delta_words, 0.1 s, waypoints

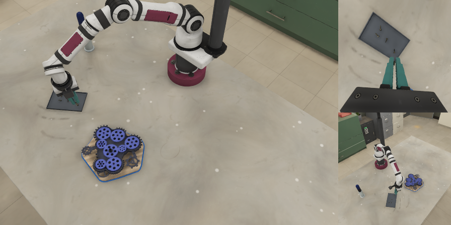R -371 966 721, 0 98 18, 92 -7 40, 6. Camera 1024, 0 82 57, 100 0 0

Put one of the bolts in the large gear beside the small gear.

R right 18 up 10 near 25 tipaway 7 ccw 6 close 6
